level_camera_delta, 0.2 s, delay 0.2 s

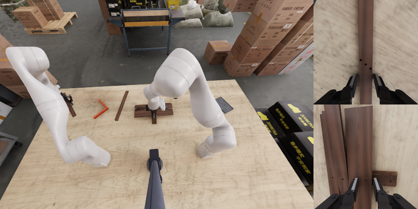R -23 767 440, -1 99 14, 7 14 -99, 33. L -738 789 530, 0 100 0, 77 0 64, 38. Camera 814, 0 83 56, 100 0 0

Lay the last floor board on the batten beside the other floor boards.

L501501500500500500477
